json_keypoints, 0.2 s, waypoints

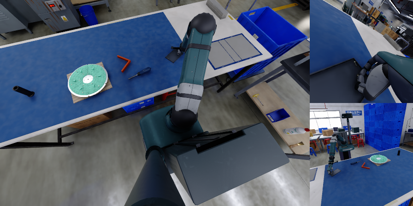R 653 -303 -2, 15 6 -99, 78 -62 8, 0, tips 18 40 105, 19 54 106, 7 45 63. Base. Camera -7 155 721, 34 -12 -93, -33 -95 0
{"arm": {"points": [634.4, -310.3, 116.7, 644.9, -297.1, -2.6, 660.4, -309.5, -0.9], "thumb": [17.9, 39.8, 105.2], "index": [19.0, 54.2, 106.1], "middle": [6.6, 44.6, 63.5]}, "base": [0.0, 0.0, 0.000]}

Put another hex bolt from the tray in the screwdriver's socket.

{"arm": {"points": [634.4, -310.3, 115.6, 644.9, -297.1, -3.7, 660.5, -309.5, -2.0], "thumb": [17.9, 41.8, 104.2], "index": [19.1, 52.4, 105.7], "middle": [6.6, 44.9, 64.7]}}
